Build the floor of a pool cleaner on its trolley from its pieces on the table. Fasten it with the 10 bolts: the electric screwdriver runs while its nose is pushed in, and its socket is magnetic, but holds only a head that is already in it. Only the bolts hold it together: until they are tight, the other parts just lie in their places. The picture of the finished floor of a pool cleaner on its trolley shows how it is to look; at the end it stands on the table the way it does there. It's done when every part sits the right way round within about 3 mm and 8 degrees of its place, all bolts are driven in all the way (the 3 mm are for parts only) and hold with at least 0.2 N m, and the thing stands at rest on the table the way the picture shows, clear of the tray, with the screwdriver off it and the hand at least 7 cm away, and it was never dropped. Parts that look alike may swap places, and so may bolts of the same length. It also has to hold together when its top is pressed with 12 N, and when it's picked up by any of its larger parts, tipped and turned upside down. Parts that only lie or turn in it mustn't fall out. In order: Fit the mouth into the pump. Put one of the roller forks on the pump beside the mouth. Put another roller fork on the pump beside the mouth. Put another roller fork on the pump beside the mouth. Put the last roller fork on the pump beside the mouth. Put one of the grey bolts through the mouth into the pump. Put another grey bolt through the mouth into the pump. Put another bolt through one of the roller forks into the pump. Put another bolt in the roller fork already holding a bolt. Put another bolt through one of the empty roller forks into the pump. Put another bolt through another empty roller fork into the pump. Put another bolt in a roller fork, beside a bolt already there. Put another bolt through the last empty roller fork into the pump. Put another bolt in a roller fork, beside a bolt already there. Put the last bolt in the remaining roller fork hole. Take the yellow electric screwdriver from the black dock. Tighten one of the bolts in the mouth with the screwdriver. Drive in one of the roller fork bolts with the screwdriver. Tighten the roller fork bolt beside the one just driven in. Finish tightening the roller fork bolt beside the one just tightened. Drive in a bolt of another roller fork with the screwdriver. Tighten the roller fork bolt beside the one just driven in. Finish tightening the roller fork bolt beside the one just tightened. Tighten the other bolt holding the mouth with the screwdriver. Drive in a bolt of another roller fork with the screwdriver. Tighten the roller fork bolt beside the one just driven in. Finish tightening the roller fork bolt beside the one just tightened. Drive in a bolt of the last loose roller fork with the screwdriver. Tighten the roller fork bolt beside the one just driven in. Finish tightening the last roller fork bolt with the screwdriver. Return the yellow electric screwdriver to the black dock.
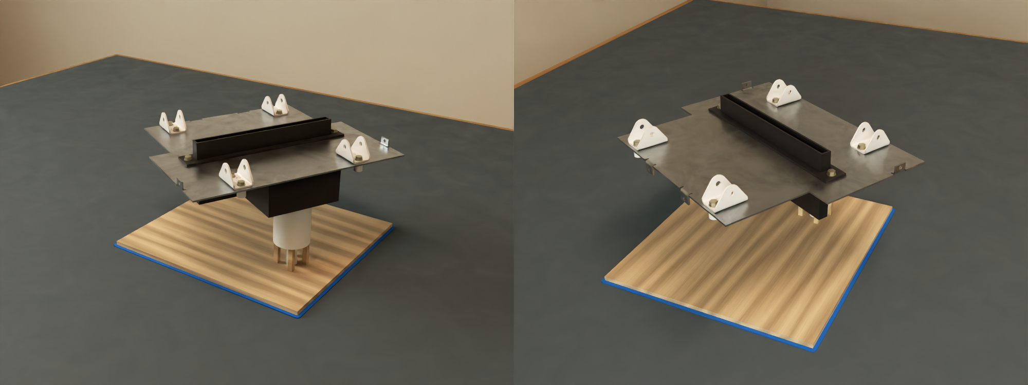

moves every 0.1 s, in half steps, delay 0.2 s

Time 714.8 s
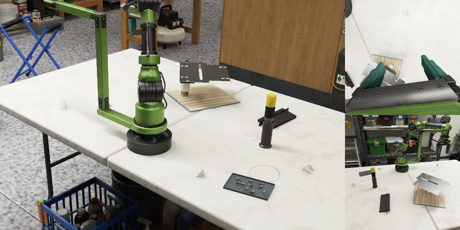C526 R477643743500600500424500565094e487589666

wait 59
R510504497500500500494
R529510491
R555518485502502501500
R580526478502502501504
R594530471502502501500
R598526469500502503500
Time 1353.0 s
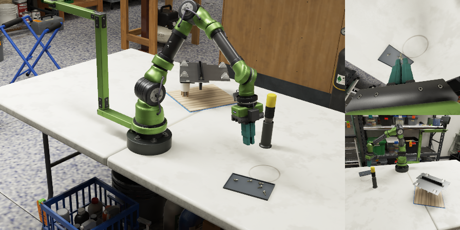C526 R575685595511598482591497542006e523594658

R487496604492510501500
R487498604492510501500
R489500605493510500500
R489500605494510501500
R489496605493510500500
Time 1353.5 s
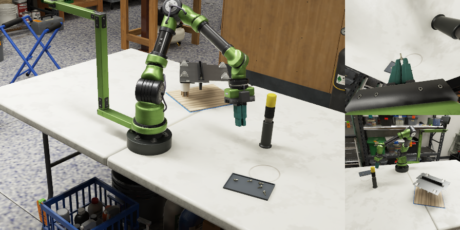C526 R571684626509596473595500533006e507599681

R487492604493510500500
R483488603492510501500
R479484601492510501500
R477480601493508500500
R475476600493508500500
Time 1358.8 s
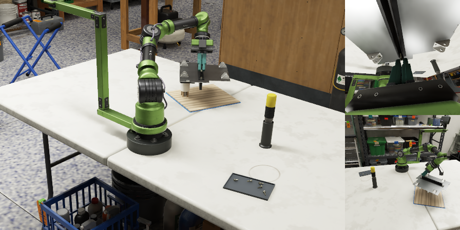C526 R543675732500584446600500500006e487632709

R500502500501500498514
R500500500500500500508
hold
hold
R500500500504500501500
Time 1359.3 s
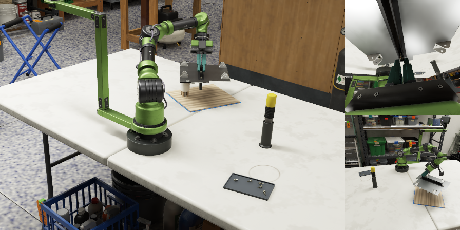C526 R543676732500584446600499500020e487632709

R500496503514500500500
R500494503526502499500
R499496504536502498500
R499498504537500500500
R500498503527500500500
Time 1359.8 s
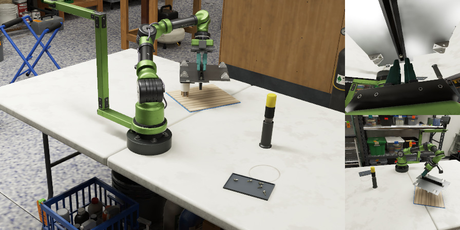C526 R543675733500592461600500499014e482630708

R500500503514500500500
hold
R500500500
hold
hold
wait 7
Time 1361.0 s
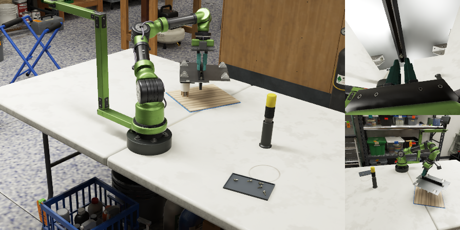C526 R543675733500597474600500499014e478629706

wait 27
R500500500500492500500
R503500500500482500500
R503502500500472500500
R504502501500468500500
R503502502500466500500
R504502501500466500500
R503502500500468500500
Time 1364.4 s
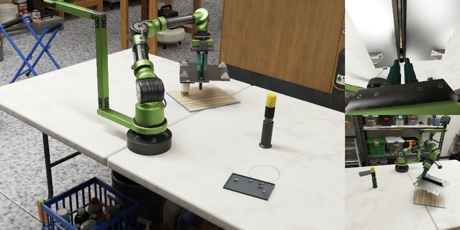C526 R544675733506597475597500523014e476627705

R503502500500470500500
R502506501500478500500
R502508501500488500500
R500506500
hold
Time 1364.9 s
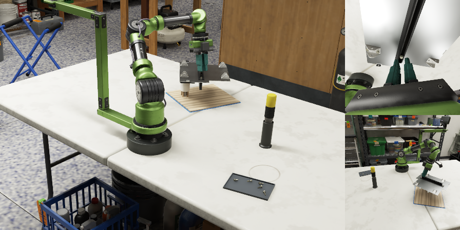C526 R545676733511597477590501545014e473626704

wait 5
R500500500500500500485
hold
hold
hold
hold
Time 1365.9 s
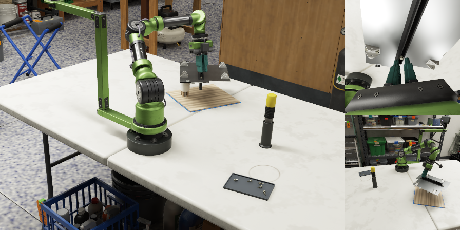C526 R545677733511597477589500545006e473626704

hold
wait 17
R500496500
R500480500
R503460500500498500500
R512442501500490500500
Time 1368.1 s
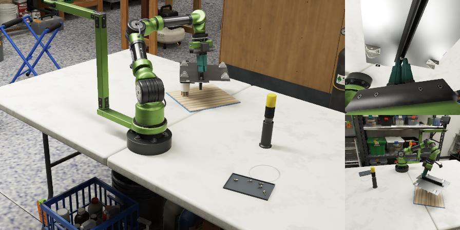C526 R545674733511597477589500545006e473625703

R523432499500478500500
R536426498502462501500
R550430499502450501500
R562450500502446501500
R567474499502446501500
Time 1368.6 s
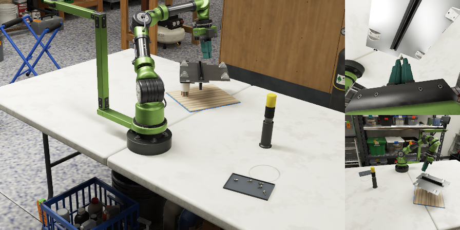C526 R552657733516597481575501567006e481614698

R570498498502446501500e542490493
R567518499502446501500
R557546499502446501500
R547568499502448501500
R536576501500452500500
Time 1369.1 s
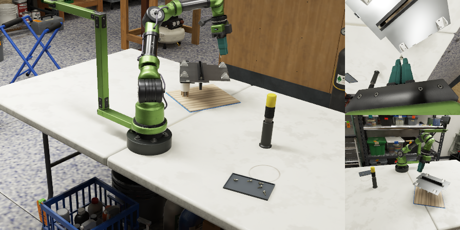C526 R570659733521597492533501594006e492610696

R529570501500460500500
R519558501500474500500
R510546500500486500500
R503532500500494500500
R500520500
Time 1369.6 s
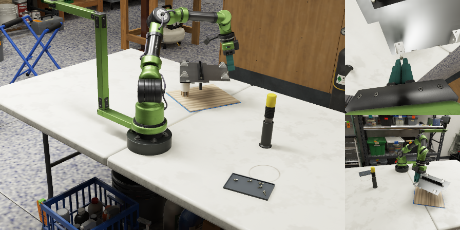C526 R576676734522598498502501600006e496612697

R500510500
hold
hold
hold
hold
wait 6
